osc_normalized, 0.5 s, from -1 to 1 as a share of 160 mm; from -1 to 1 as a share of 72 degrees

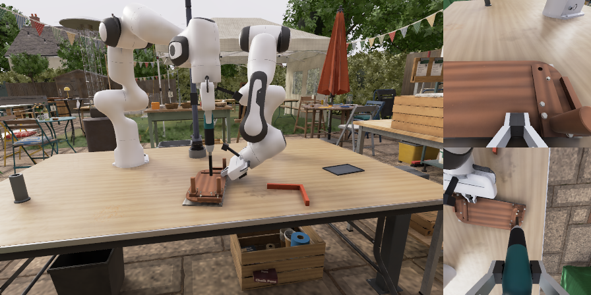R 572 24 289, 0 1 -100, 100 -7 0, 31. L 395 94 34, -21 -83 -52, -97 24 -1, 0. Camera 1301 -38 380, -96 13 -25, 14 99 -3

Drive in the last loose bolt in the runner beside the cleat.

[-0.002, 0.000, -0.077, 0.000, 0.000, 0.000, 0.46, 0.000, 0.000, 0.000, 0.000, 0.000, 0.000, 1.00]
